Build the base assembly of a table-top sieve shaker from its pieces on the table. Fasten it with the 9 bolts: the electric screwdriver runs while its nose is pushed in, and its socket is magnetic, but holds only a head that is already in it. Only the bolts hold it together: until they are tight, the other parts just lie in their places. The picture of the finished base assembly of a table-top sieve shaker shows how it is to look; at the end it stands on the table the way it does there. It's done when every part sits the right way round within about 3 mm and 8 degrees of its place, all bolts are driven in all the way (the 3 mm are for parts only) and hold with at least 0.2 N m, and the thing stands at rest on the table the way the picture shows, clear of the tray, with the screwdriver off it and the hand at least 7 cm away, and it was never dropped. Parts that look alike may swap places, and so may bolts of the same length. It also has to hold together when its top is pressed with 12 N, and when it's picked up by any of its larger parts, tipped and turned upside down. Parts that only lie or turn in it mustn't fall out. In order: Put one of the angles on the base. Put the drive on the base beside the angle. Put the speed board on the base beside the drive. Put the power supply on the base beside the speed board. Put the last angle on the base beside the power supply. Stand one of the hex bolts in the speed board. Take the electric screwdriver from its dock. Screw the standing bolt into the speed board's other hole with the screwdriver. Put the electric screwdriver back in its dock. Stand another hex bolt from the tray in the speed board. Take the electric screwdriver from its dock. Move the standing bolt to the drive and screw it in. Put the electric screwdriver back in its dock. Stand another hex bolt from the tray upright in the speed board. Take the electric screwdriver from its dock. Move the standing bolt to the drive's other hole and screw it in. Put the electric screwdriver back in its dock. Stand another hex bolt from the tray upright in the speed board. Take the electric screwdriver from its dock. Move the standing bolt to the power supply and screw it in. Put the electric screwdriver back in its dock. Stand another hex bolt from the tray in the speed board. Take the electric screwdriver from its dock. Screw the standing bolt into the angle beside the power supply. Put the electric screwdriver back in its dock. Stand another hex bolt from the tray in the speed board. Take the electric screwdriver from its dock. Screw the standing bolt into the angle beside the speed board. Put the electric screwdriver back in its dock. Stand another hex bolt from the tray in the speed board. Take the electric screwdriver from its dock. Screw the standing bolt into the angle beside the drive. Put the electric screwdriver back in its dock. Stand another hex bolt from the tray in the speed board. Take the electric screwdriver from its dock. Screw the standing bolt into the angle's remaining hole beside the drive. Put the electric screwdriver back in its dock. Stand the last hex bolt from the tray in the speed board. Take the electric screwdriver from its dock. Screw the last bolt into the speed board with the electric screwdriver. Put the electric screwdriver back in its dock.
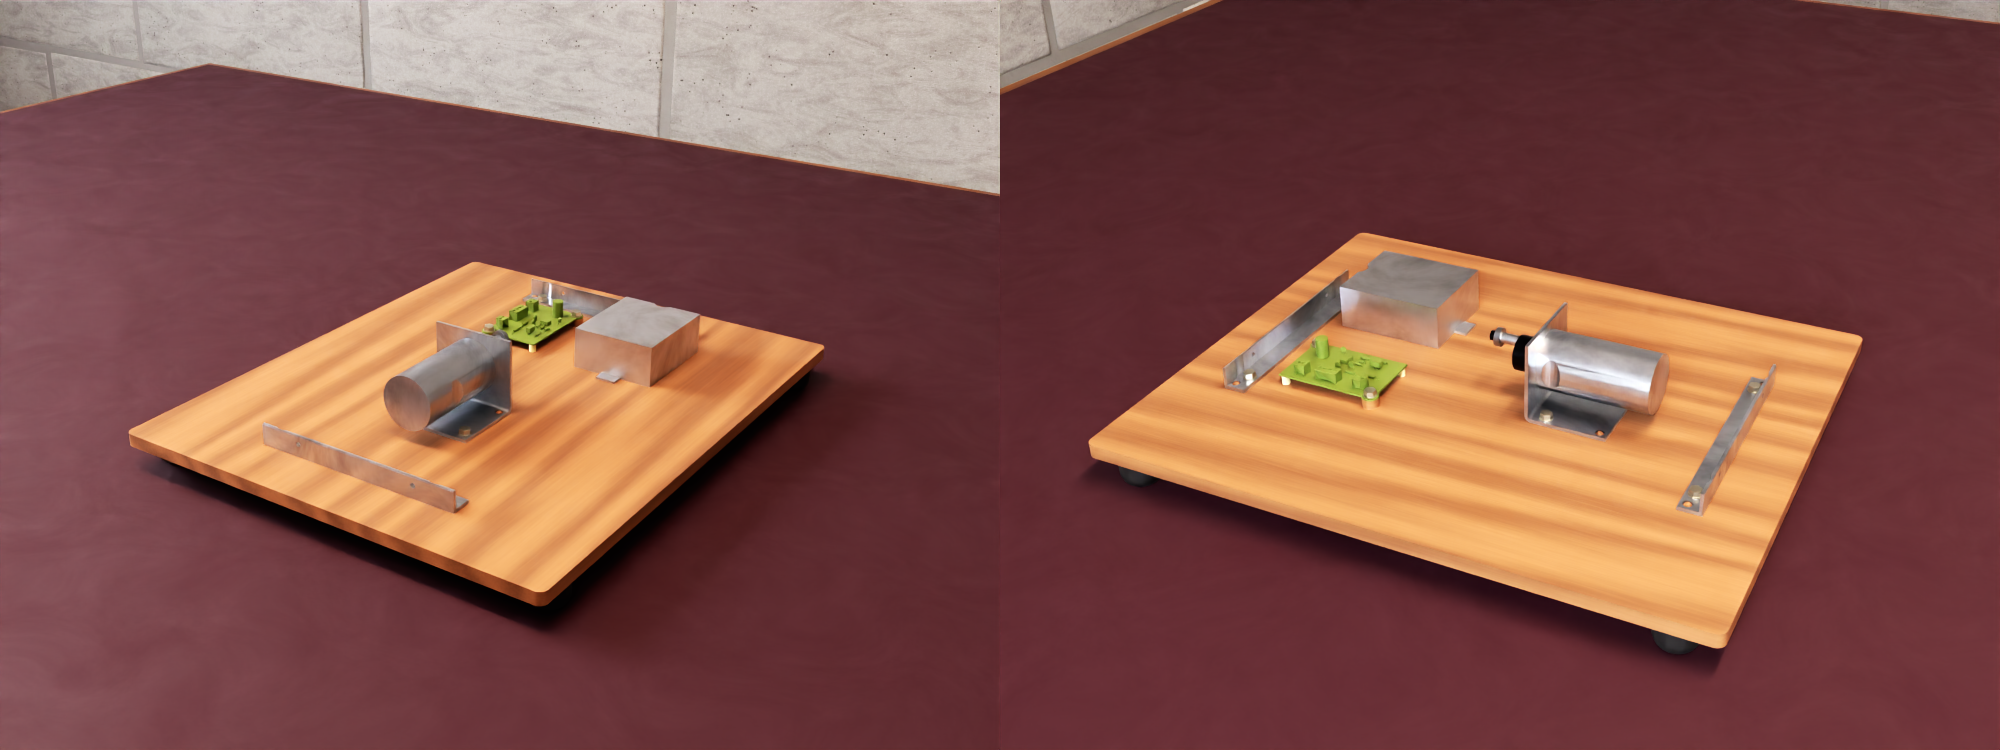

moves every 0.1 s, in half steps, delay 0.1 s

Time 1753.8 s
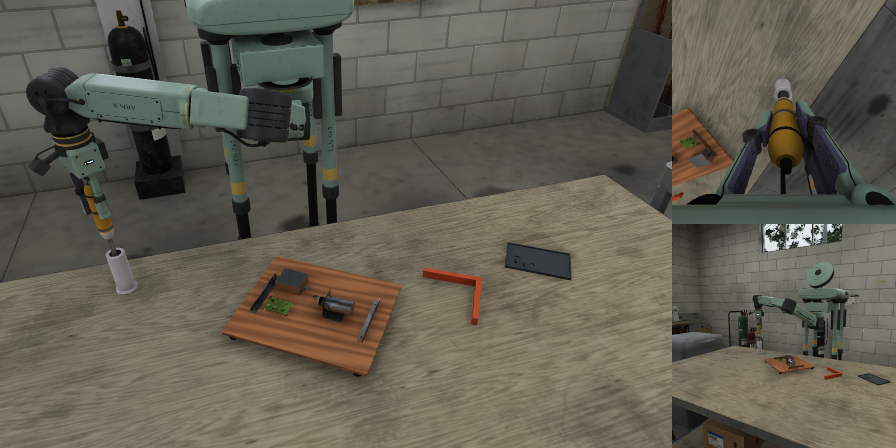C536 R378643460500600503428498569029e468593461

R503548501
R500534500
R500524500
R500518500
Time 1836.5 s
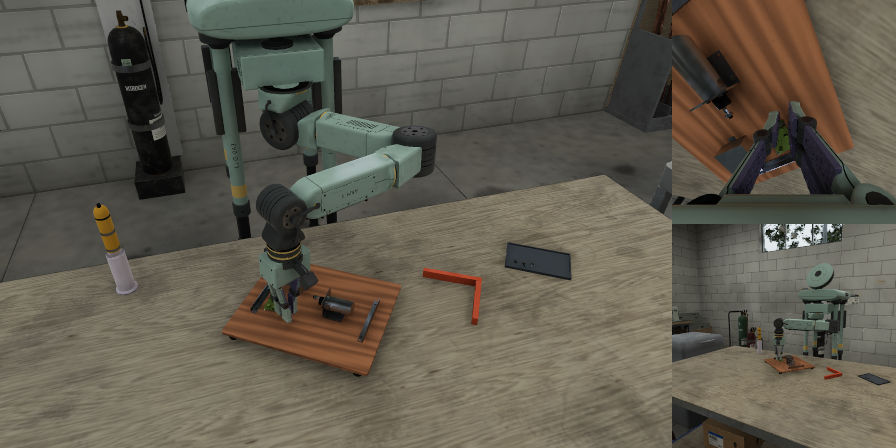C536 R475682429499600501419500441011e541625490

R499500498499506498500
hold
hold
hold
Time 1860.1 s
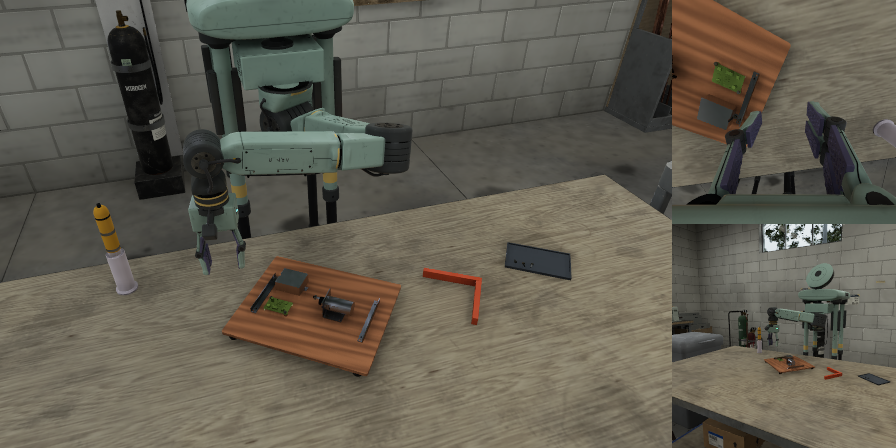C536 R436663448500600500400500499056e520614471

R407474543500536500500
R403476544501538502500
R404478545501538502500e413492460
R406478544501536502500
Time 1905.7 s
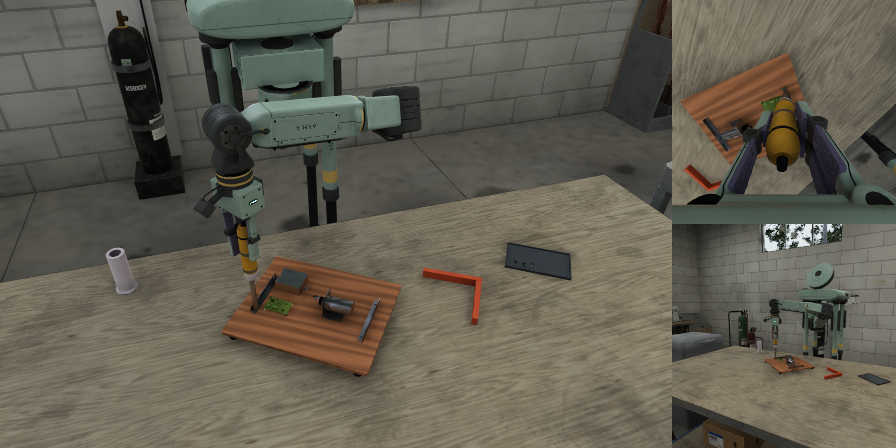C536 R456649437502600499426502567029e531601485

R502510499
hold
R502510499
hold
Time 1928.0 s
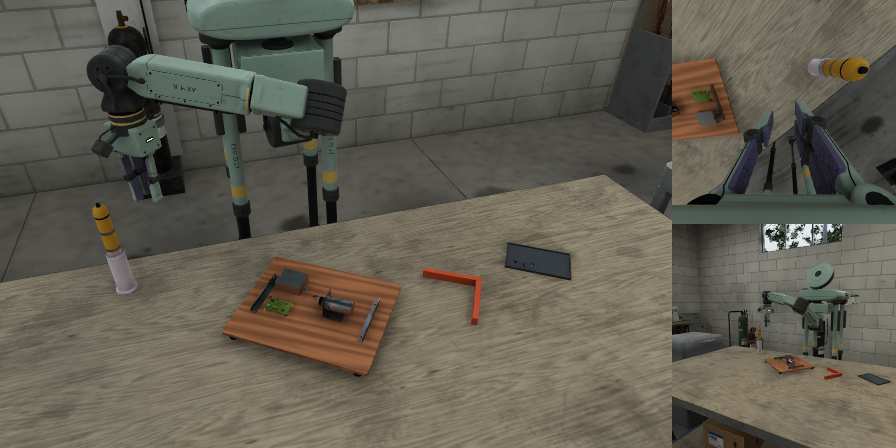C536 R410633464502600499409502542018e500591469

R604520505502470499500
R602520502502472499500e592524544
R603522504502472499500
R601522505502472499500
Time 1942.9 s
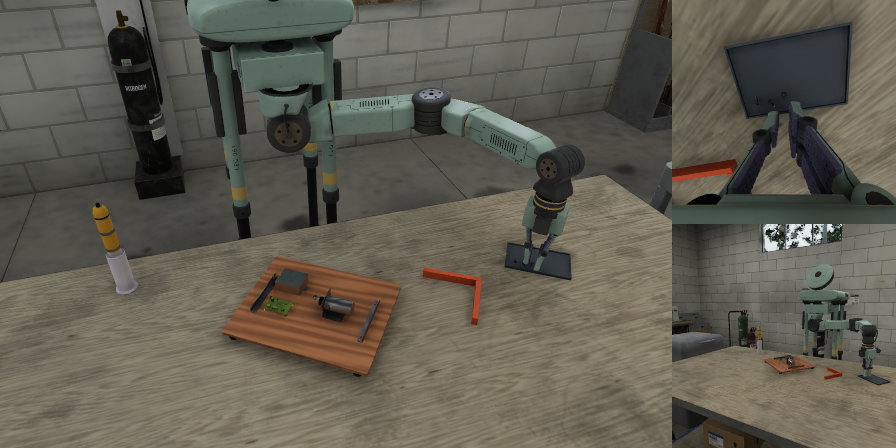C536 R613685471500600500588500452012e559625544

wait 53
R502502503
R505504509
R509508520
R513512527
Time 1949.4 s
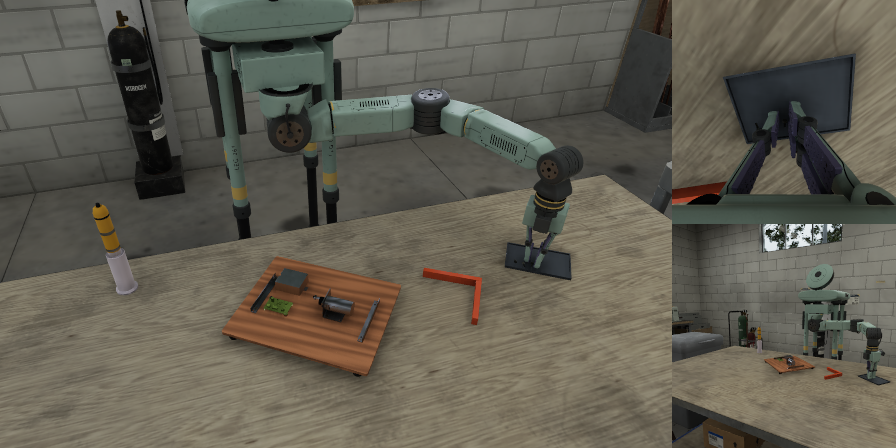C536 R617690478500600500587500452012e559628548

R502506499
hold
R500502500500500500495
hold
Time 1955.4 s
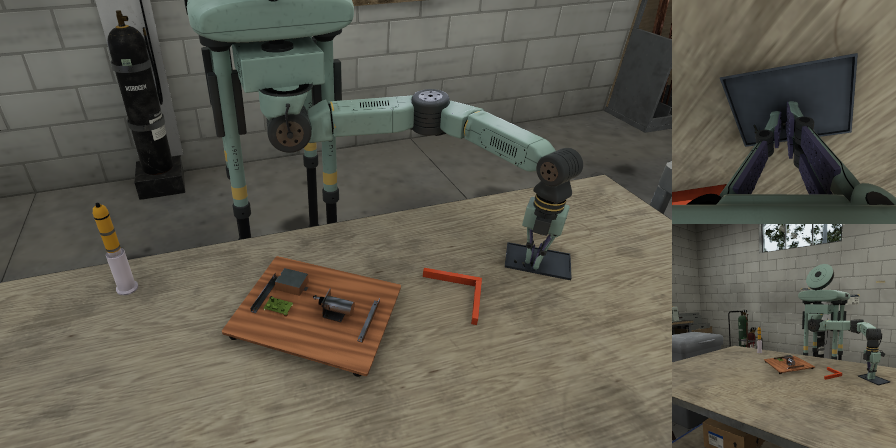C536 R617691478500600500587500452006e559628548

R498488497500504500500
R497480495500510500500
R492468493500524500500
R483460487500540500500
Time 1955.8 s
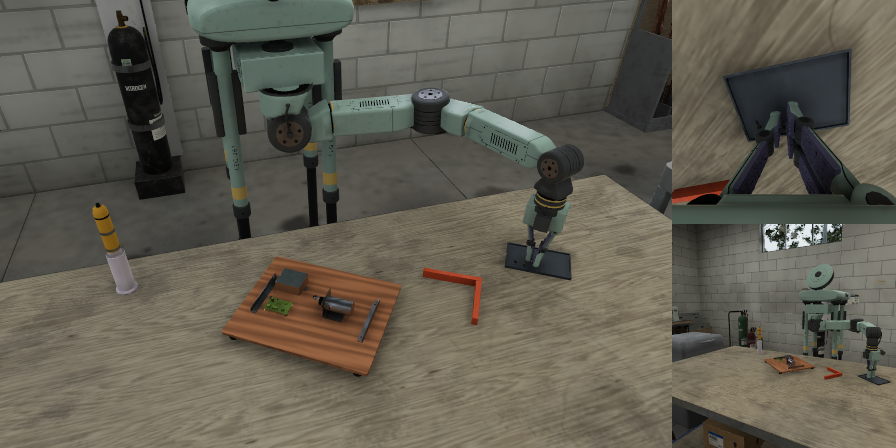C536 R615686477500600500580500440006e559626548

R470460476500556500500
R454466464500572500500
R442476455500582500500
R432488449501584502500
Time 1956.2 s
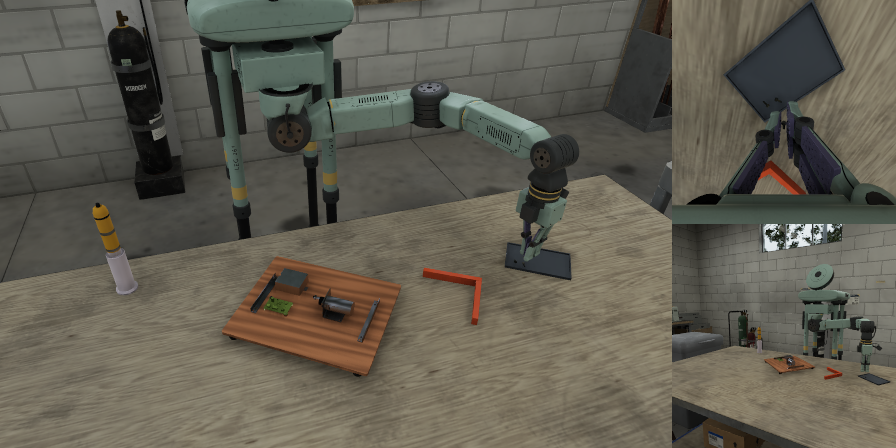C536 R604679469501600500536500407006e559622547

R426498447501586502500
R427502449500584500500
R426500447500584500500
R427500445501584502500
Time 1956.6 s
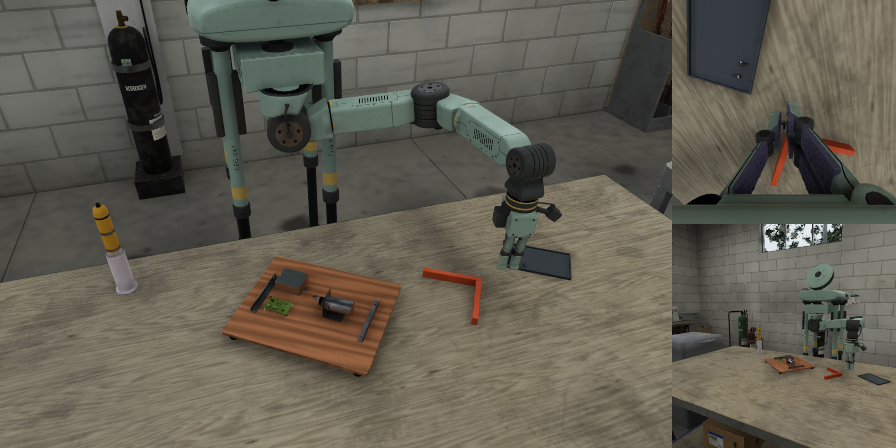C536 R588679457501600500473500404006e559622544

R424500442499586503500
R428498446499584503500
R428498446500586500500
R426500443500586500500
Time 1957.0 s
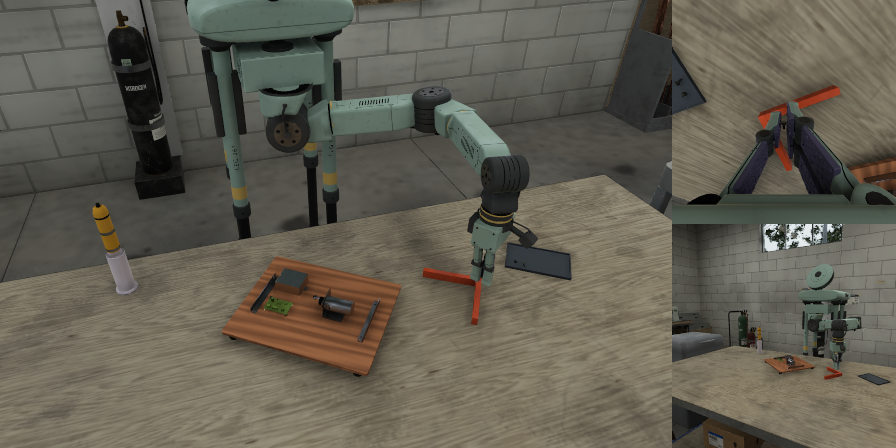C536 R574679447500600500426500433006e559622536

R425500444498586501500e497512454
R426498447499584503500
R425498448500586500500
R426498450500588500500
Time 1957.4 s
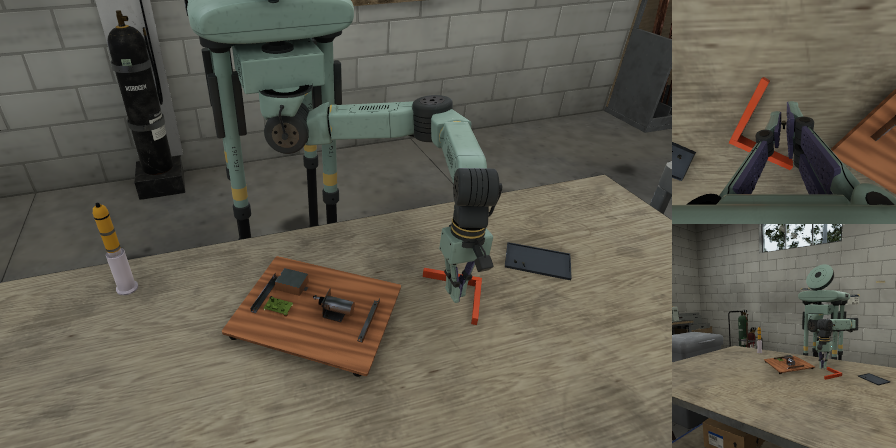C536 R555678434500600500400500500006e557624526

R426498450500586500500
R427498449500584500500
R428498446498584501500
R431498447498584501500
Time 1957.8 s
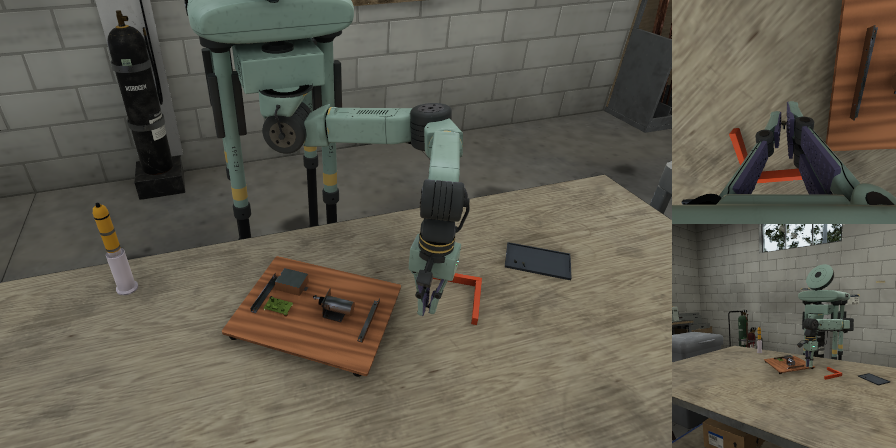C536 R541678425500600500416500554006e554624514

R431498447500584500500
R426500443500588500500
R425502444500586500500
R426502446500584500500
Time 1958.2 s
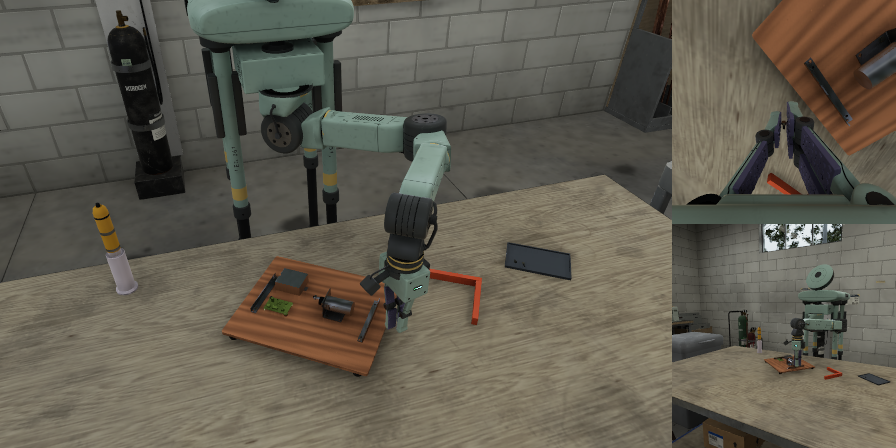C536 R525678413500600500466500594006e548625500

R428502446498580501500
R428504446498578501500
R438508452500564500500
R452514463500548500500
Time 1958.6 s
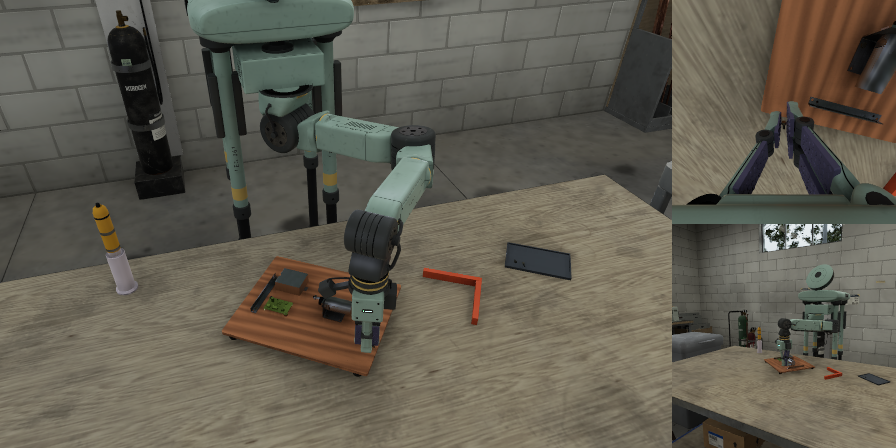C536 R509679401499600501526499597006e539625487

R467516475498530501500
R483514487497514499500
R494508494
hold
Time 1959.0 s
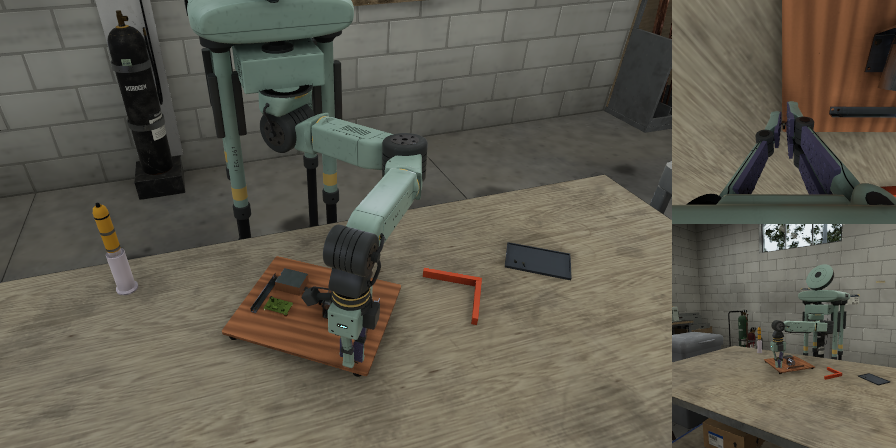C536 R505682398500600500535500594006e536627483

R500502500
hold
hold
hold
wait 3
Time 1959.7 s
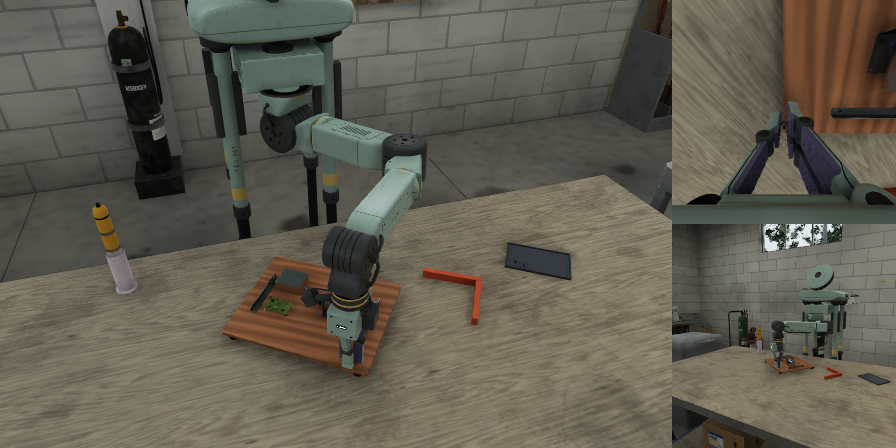C536 R505682398500600500535500594006e536627483

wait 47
R500502500
R501510502
R501516502500498500500
R501516502
R501512502
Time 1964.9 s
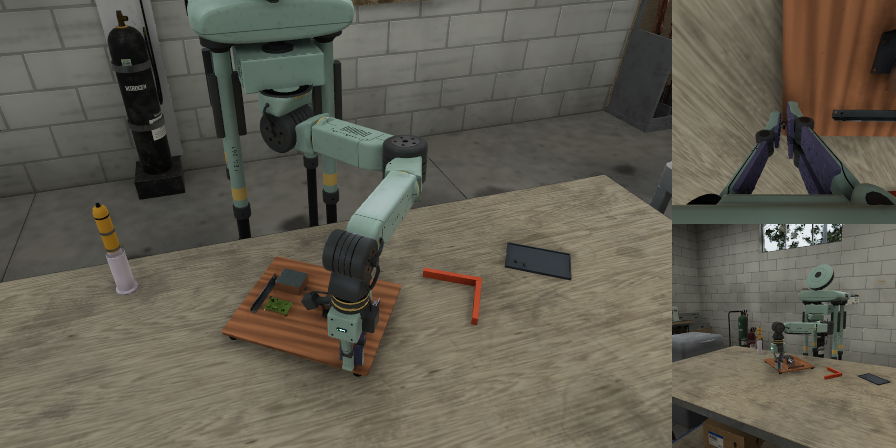C536 R505685398500600500534500594006e536628483

R501510502
R500508500
R498506501
R498504501
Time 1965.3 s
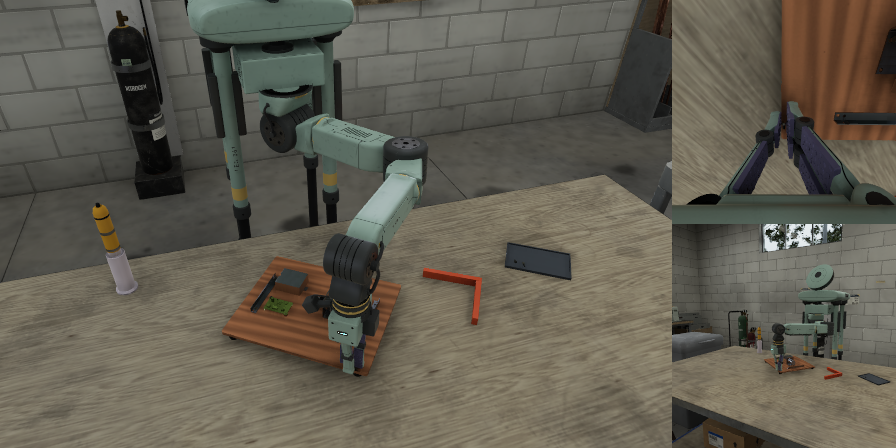C536 R505686399500600500534500594006e536629484

R498504501
R498504501500500500507
hold
hold
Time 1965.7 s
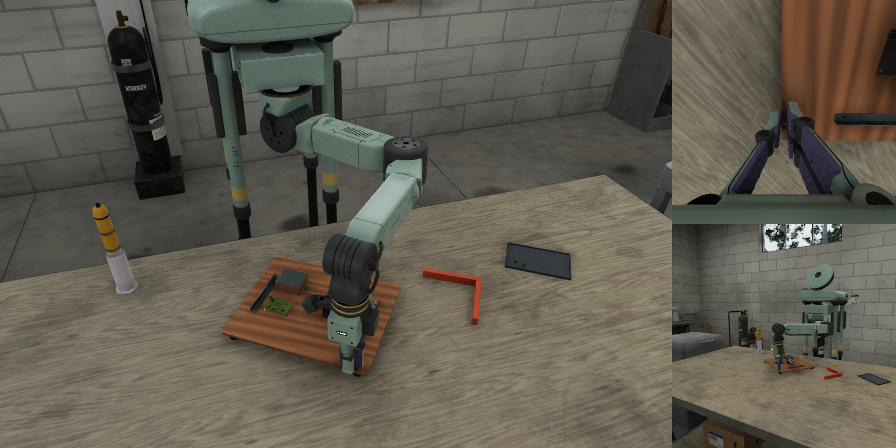C536 R505686399500600499534501594013e536629484

hold
R498504501
R498500501
R500496500
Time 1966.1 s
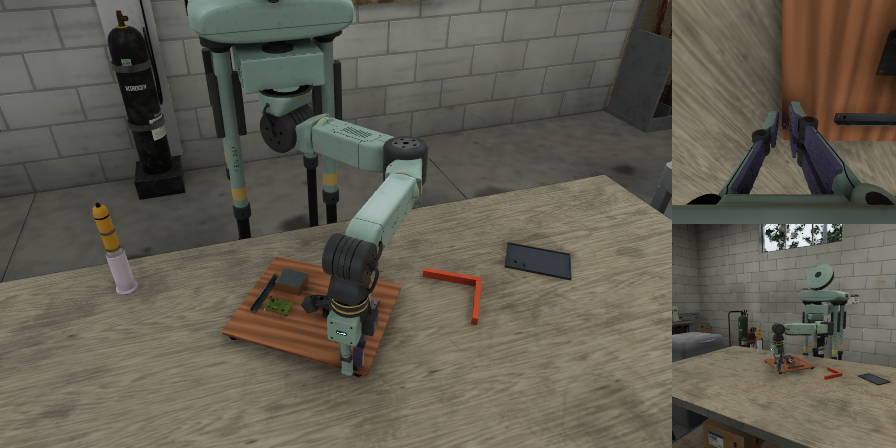C536 R505686399500600500534500594014e536629484

R500490500500494500500
R501484502500482500500
R501486502500466500500
R502488499500452500500
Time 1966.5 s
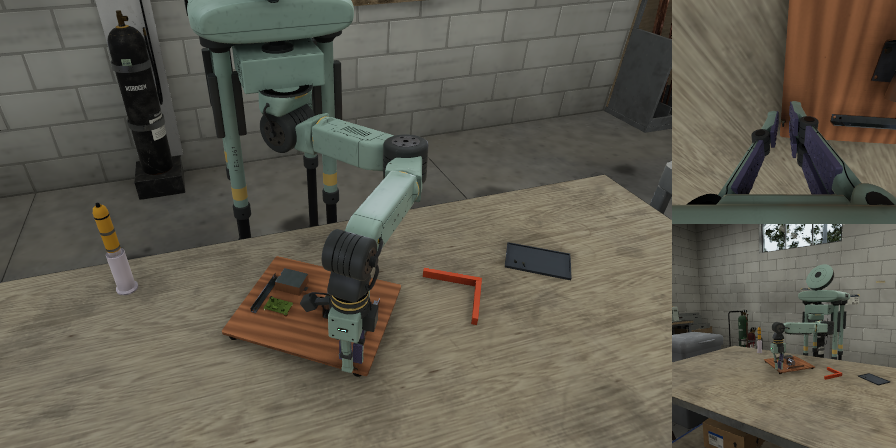C536 R505684399500600500521500598014e536628484

R503492498500436500500
R503496498500422500500e499502498
R504500500500416500500
R504502500500416500500
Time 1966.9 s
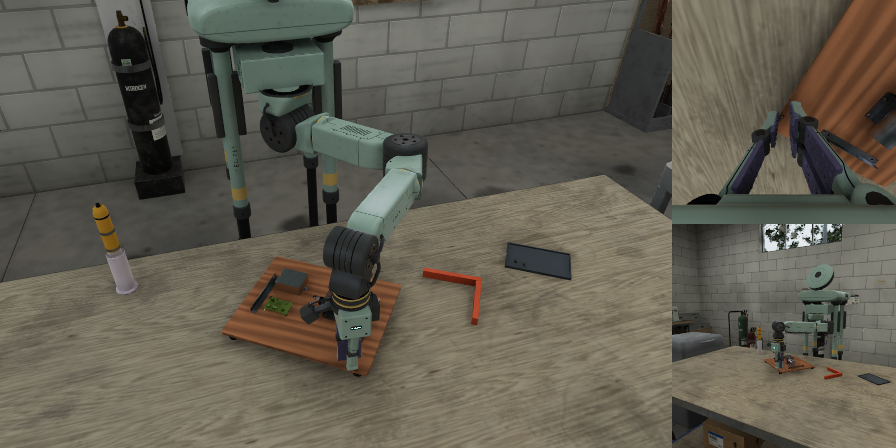C536 R506683399500600500467500594014e536627484

R506502499500416500500
R505500497500414500500
R503498498500414500500
R502498499500414500500
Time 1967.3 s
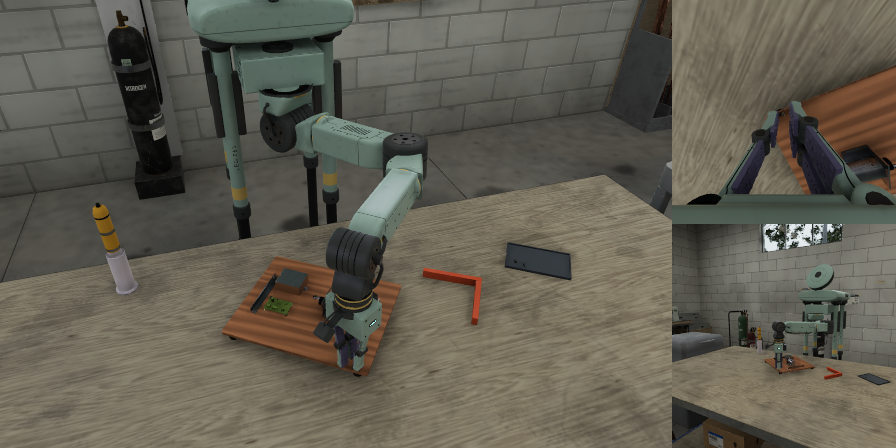C536 R507683398500600500417500556014e536626483

R503500498500414500500
R503500498500414500500
R504500500500414500500
R506500499500414500500
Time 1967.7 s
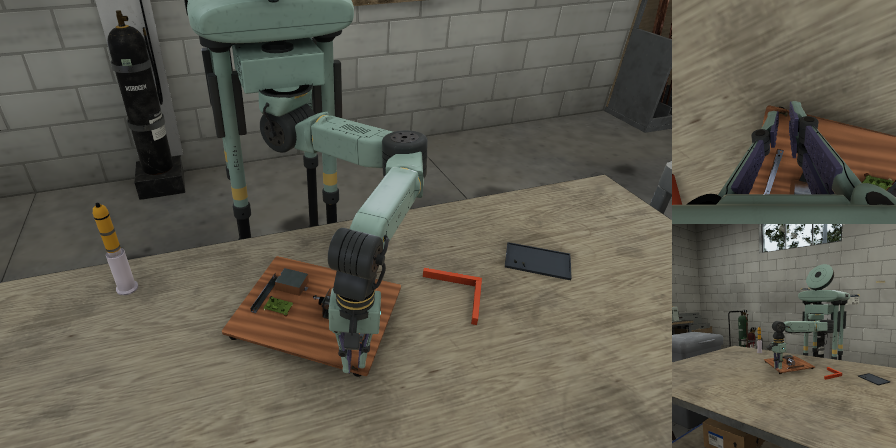C536 R507683398500600500400500494014e536625483

R506500499500416500500e503504501
R503500498500414500500
R503502498498414501500
R503502498500418500500
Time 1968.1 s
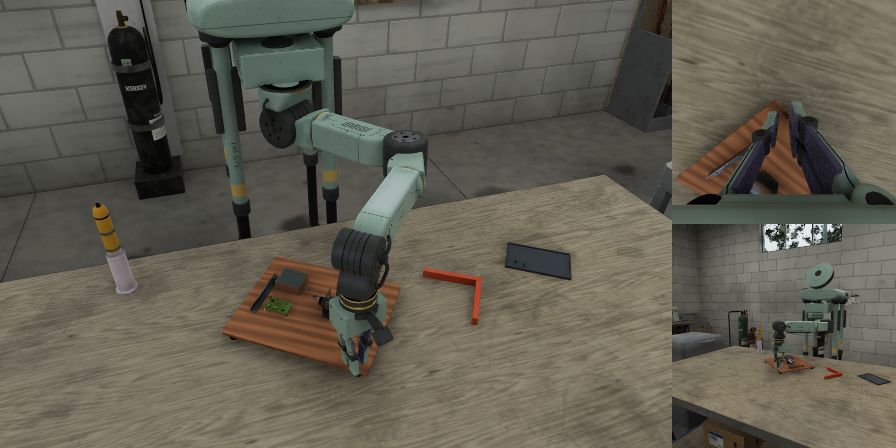C536 R508683398500600500423500436014e536626484

R503498498500428500500
R503498498500438500500
R503500501500456500500
R501500502499472498500
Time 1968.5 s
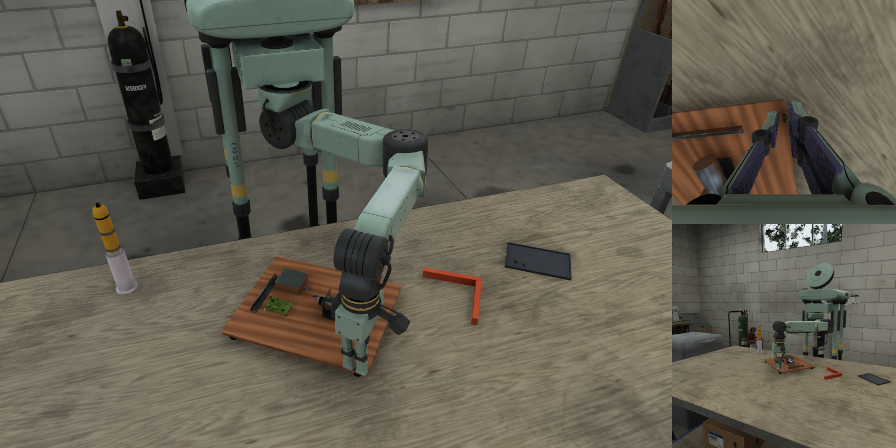C536 R509683397500600500460500408014e536625484

R498502501498488492500
R498502501496496489500
R496502500494500481500
R497500502491500475500
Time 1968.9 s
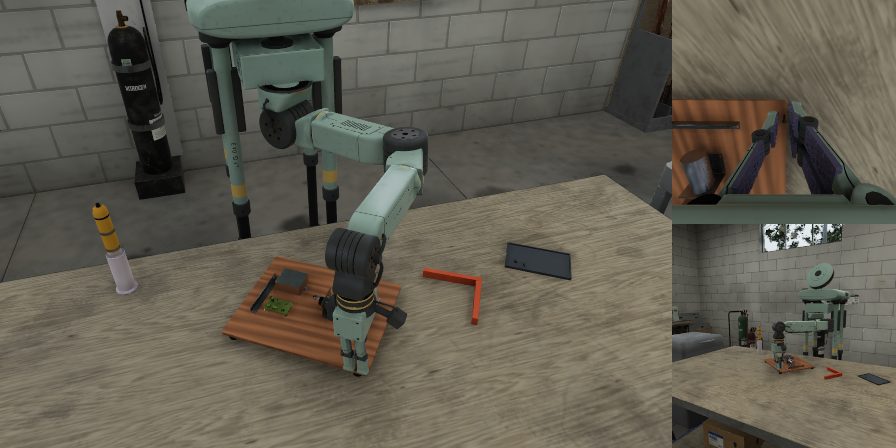C536 R509683397509600497465500406014e536623484

R494500501489500469500
R497502502487500466500
R495504503488502463500
R495502503488500463500
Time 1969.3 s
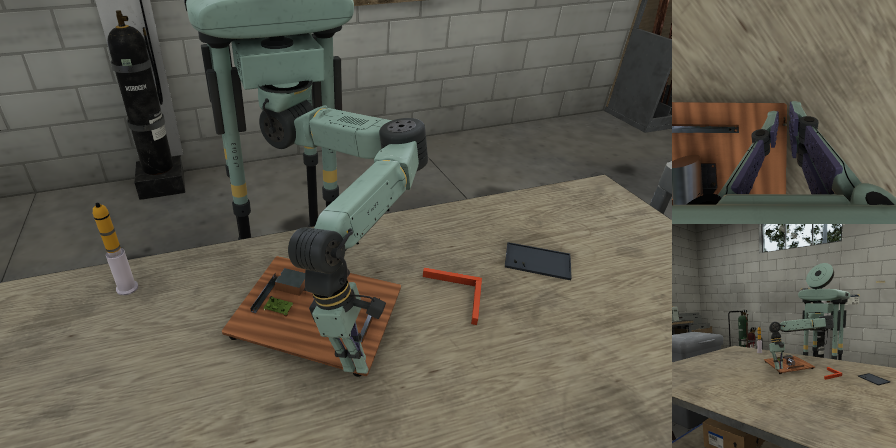C536 R508683398533594488465500406014e534618483

R492502502486500464500
R494504501486500464500
R492504502488500463500
R492504502488500463500
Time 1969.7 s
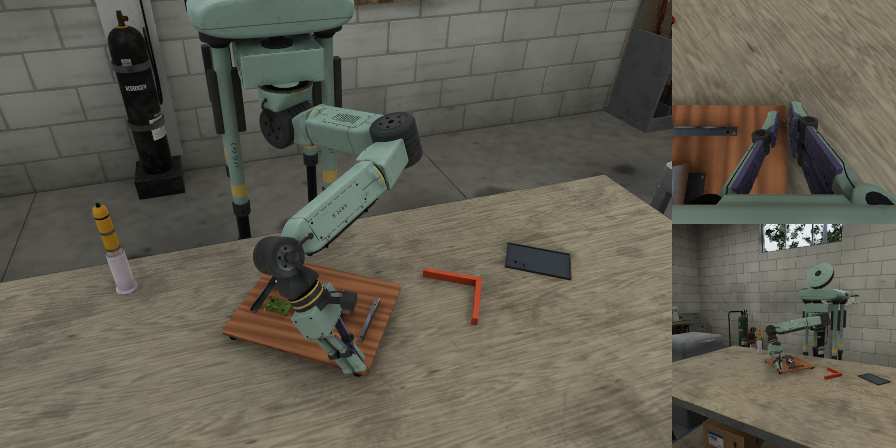C536 R507684398557580479465500406014e529614478

R494506501488500463500
R494506501486500464500
R494506501486500464500
R495506503489500465500
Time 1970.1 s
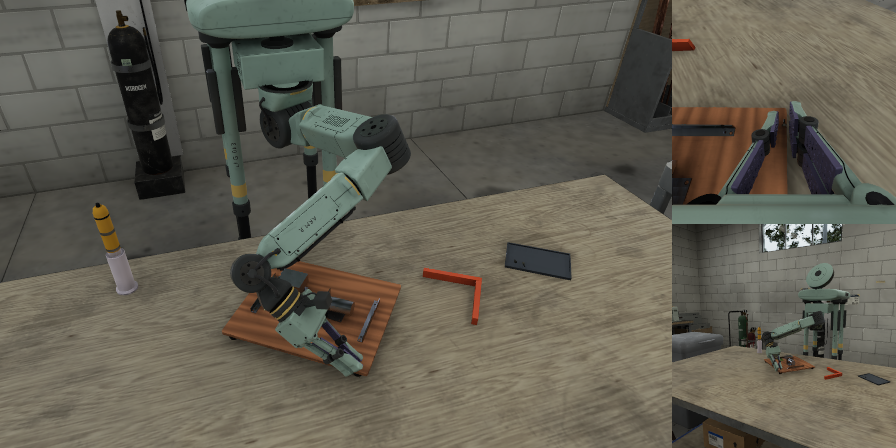C536 R505685399576559471465500406014e521614472

R497506502491500468500
R497504502491500473500
R498502501492500482500
R497502499495500487500
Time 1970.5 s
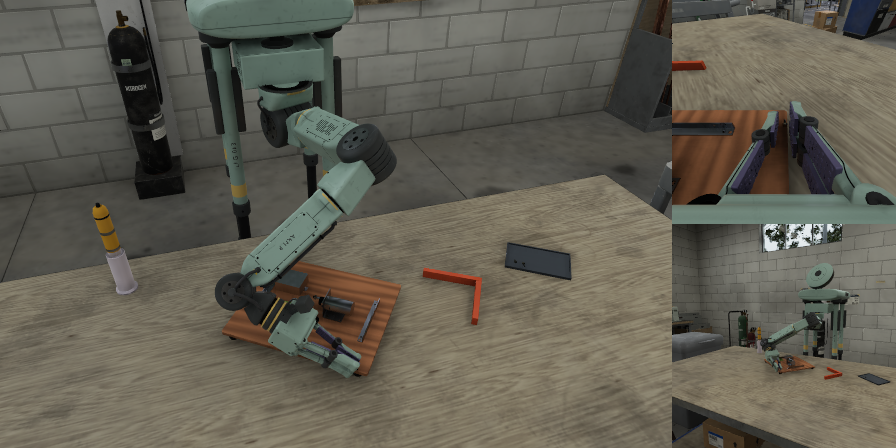C536 R505686399586539468465500406014e514616467

hold
hold
hold
hold
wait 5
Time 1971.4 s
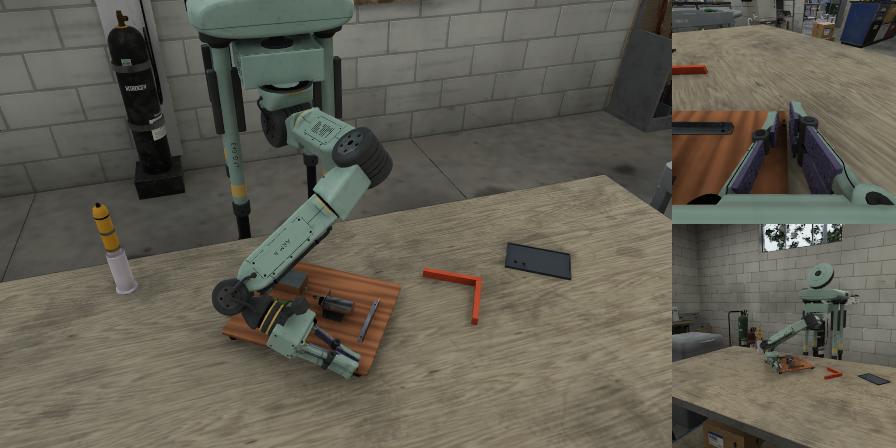C536 R504686399587538468465500406014e513617466

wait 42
R502502499
R501504497
hold
hold
R500500500500500500486
hold
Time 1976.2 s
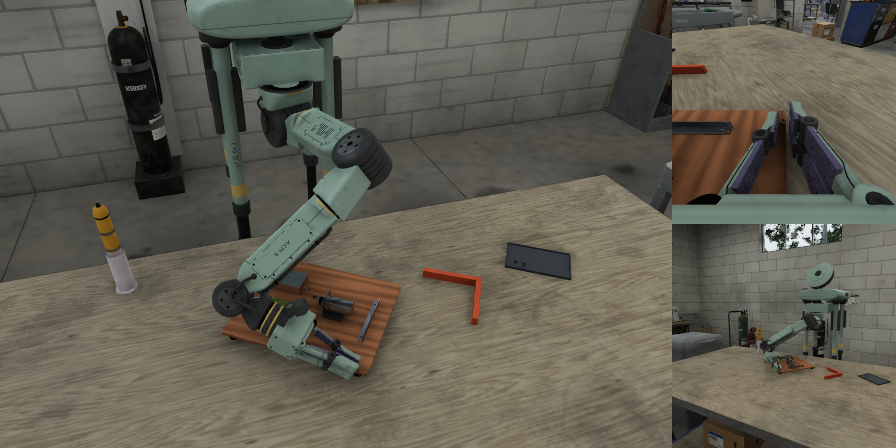C536 R505687399587537468465500406013e512617466

hold
hold
hold
hold
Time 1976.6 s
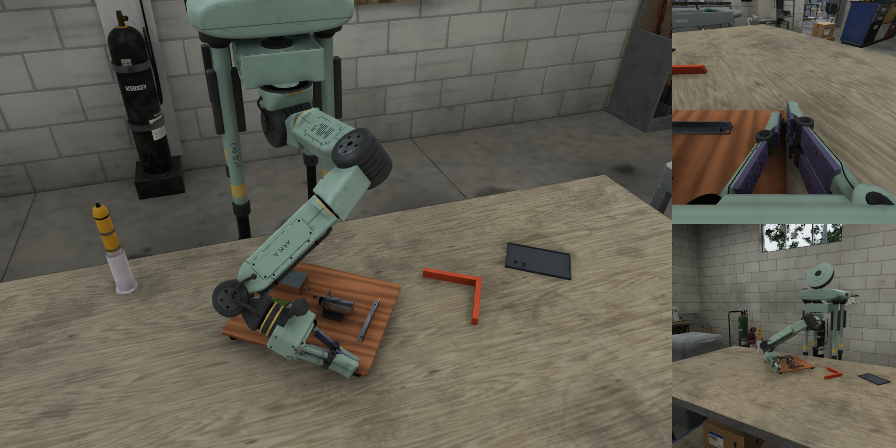C536 R504687399587537468465500406006e512617466

hold
hold
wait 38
R500498500
R500494500
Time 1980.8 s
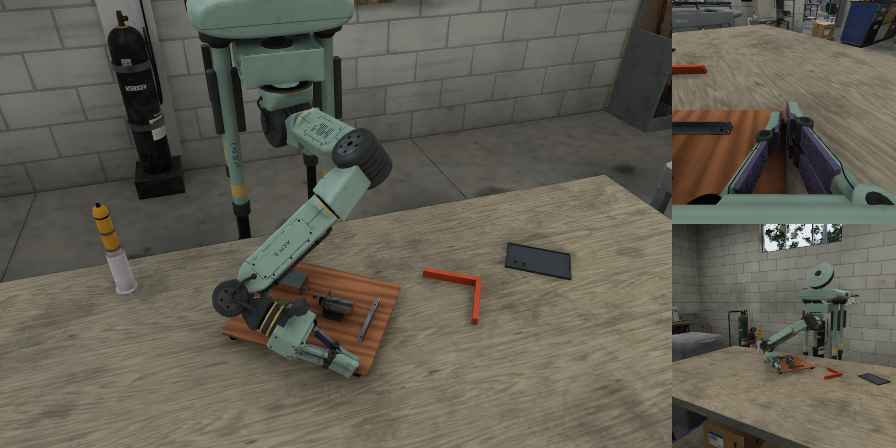C536 R504687399587537468465500406006e512617466

R500488500
R498484501
R498478501502500503500
R497470502502500508500
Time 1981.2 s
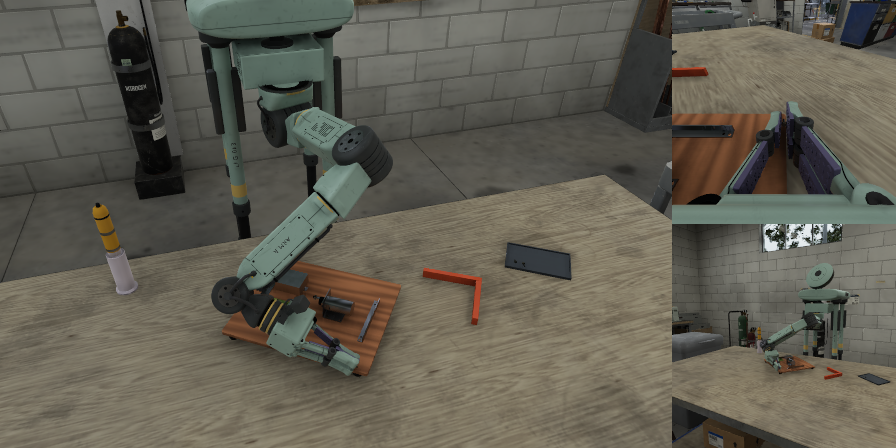C536 R504683399587538468465501406006e513615467

R494462506505502518500
R489458513510502529500
R482460524515502542500
R471466535519502554500
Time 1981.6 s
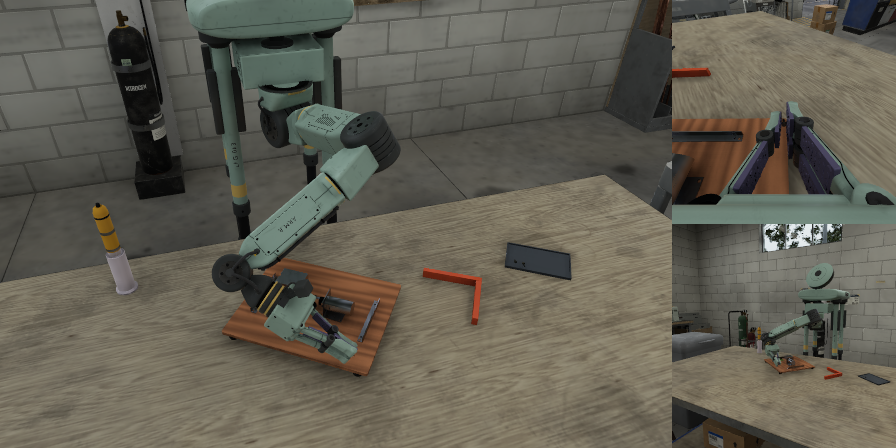C536 R502676401579554469464500407006e521607474

R463476544520502560500
R455486551521502562500
R448494555522504563500
R441498559523504565500
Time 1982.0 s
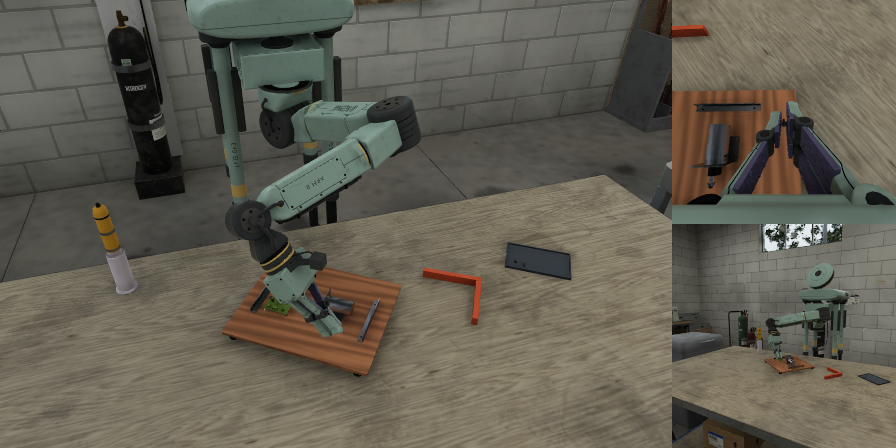C536 R492671413541589481462498408006e534608485

R442504560524502562500
R441510561523502561500
R445520557521504553500
R454528549517504543500
